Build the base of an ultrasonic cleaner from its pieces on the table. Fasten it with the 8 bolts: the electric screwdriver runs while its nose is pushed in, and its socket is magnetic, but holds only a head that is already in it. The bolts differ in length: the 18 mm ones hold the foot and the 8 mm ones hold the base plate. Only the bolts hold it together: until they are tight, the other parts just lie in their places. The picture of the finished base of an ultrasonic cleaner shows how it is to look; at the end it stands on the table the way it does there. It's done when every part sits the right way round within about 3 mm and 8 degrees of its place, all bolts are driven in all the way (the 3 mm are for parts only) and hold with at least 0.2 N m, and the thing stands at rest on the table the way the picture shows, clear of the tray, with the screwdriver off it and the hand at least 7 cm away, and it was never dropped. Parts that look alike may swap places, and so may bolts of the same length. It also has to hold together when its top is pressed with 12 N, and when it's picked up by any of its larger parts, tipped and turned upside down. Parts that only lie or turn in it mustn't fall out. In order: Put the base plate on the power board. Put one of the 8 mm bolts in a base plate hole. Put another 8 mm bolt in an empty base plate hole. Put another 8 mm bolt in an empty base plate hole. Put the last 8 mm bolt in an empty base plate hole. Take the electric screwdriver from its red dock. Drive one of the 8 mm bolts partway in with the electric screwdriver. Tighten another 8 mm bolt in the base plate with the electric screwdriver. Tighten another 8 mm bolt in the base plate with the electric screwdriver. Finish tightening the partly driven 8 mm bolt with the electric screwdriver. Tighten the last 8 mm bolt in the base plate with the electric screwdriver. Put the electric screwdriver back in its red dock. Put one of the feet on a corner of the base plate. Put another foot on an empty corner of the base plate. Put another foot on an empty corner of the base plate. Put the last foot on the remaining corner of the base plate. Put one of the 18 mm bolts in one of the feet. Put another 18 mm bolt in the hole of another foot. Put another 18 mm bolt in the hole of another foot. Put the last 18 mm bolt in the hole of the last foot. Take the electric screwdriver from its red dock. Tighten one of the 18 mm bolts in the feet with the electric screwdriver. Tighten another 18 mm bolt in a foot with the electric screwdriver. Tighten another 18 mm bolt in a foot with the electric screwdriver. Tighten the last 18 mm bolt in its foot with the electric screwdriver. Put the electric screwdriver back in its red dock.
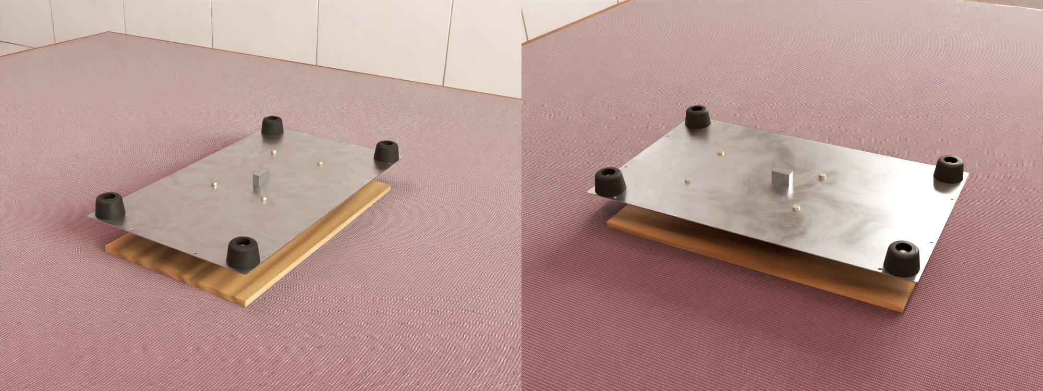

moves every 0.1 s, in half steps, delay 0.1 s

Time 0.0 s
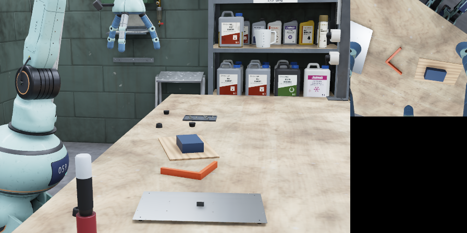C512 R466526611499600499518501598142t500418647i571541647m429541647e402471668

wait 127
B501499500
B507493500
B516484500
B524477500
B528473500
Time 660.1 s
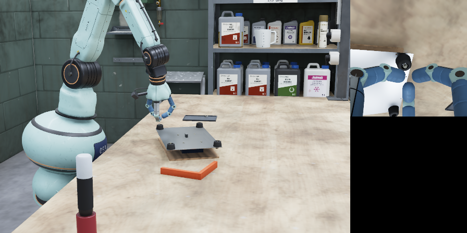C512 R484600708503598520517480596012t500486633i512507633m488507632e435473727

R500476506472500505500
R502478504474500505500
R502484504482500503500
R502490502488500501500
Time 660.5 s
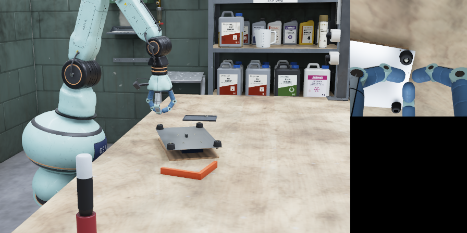C512 R484595708500600501517499599012t500486633i512507633m488507632e429471731

R500494500
R500498500
hold
hold
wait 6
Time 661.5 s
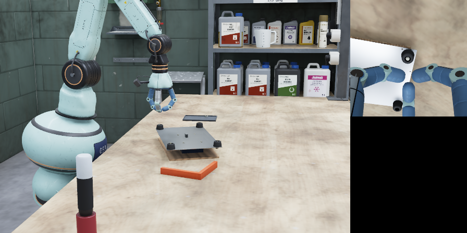C512 R484595708500600500517500599012t500486633i512507633m488507632e428470732

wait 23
Rt500498500i502501500m498501500
R504502508
R509502518500502502500
R516506535500506502500
R524510551500510500500
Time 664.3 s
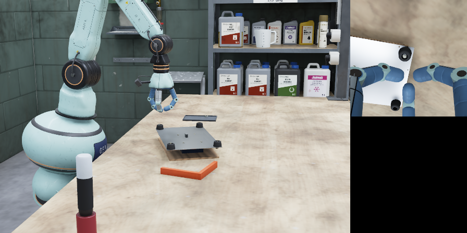C512 R486595712499600500519501598016t500484633i514508633m486508632e429471732

R535514564500512498500
R541516576500514500500
R544516584500514500500
R546514588502514500500
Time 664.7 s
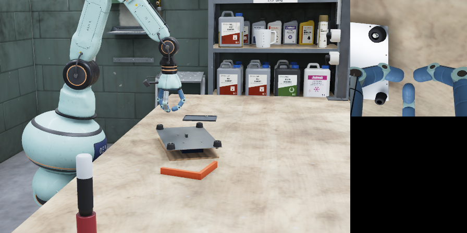C512 R495599728499600498529502596016t500484633i514508633m486508632e436473733

R546514588502514498500
R544516586502514498500
R542516586502514500500
R544516588502514500500
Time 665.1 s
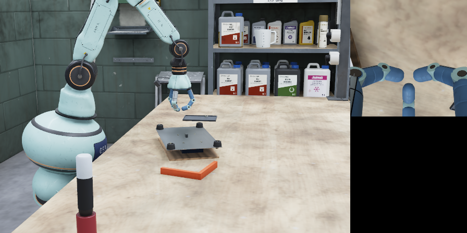C512 R505602747500600498539502592016t500484633i514508633m486508632e446476737

R544518588502514500500
R544518588502514500500
R544516586502514498500
R544514584502514498500
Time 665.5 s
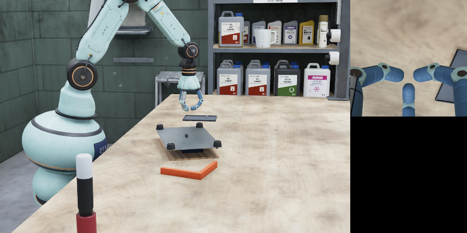C512 R514606766500600498548502587016t500484633i514508633m486508632e456482744

R546516586502514500500
R546516586502514500500
R548518588502514498500
R546520584502514498500
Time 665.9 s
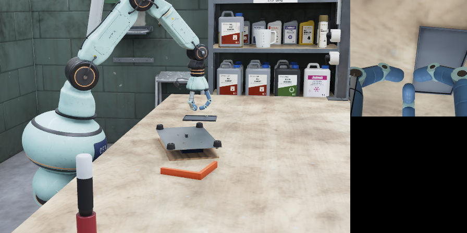C512 R524609785500600499558501582016t500484633i514508633m486508632e466491754

R541520576502512500500
R537516564502510500500
R526510549500508498500
R515506529500506498500
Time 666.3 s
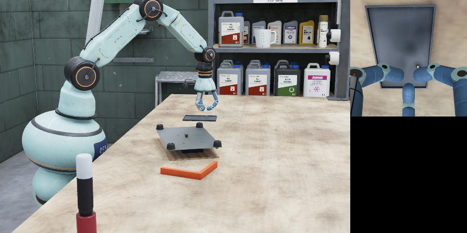C512 R532613799500600499564501577016t500484633i514508633m486508632e472500762

R509502516
hold
hold
hold
hold
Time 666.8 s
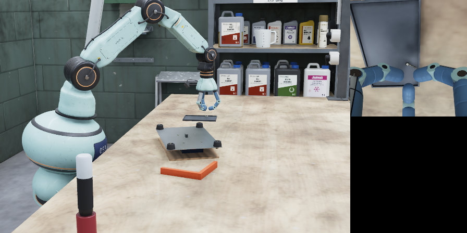C512 R533613801500600499565501576016t500484633i514508633m486508632e473501763

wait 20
R500502500
R498508500
R496514498
R494522498500498500500
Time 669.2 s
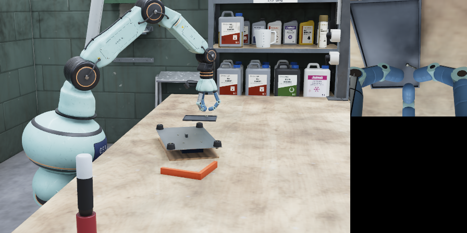C512 R533614801500600499565501576016t500484633i514508633m486508632e473501763

R492530500
R494530500
R496524500
R498516498
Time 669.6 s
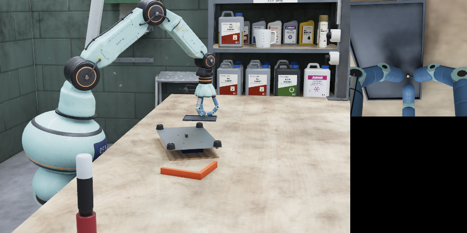C512 R532621801500600499564500577016t500484633i513508632m486508632e474503764

hold
R500508498
hold
Ri501500502
hold
Ri501500503
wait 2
Rt500505500i498498502m504498500
Ri497498502
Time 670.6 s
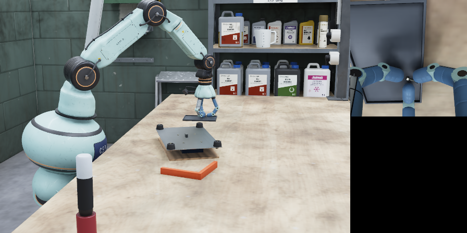C512 R532621801501600500564500577016t500484633i513508631m486508632e475503764

Rt500505500i497498501m504497500
Rt500505500i497499501m504497500
Rt500505500i497499501m504497500
Rt500505500m504498500
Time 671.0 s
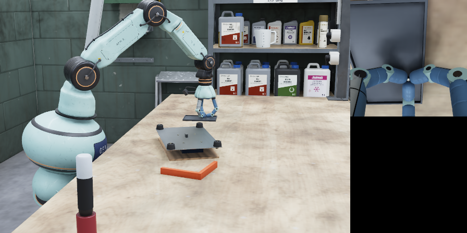C512 R532621801500600499564500577004t500491633i509505631m491505633e475504764

Rt500500499i501501501m501500499
Rt500502498i498499498m503498497
Rt500503496i496498496m505497495
Rt500503498i497498498m504497497
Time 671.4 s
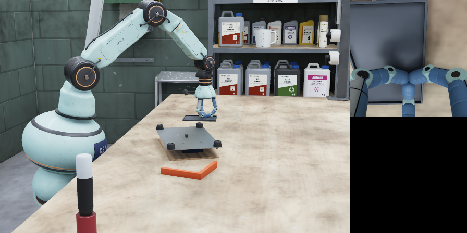C512 R532621801500600499564500577001t500492632i508504631m492504632e475504764

Rt500503498i496498498
Rm504498497
hold
hold
